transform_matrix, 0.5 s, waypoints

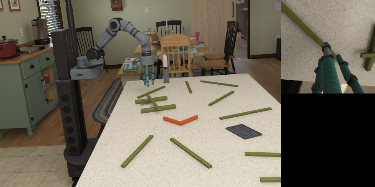R 550 -260 76, 0 -1 -100, 83 -56 0, 46. Base. Camera 715 -2474 631, -10 96 -27, 99 8 -8
matrix: 0.563 0.826 -0.004 0.550 0.826 -0.563 -0.006 -0.260 -0.007 0.000 -1.000 0.076; gripper: 0.046
base: 0.000 0.000 0.000

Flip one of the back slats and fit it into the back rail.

matrix: 0.571 0.821 -0.006 0.556 0.821 -0.571 -0.004 -0.246 -0.007 -0.003 -1.000 0.021; gripper: 0.040
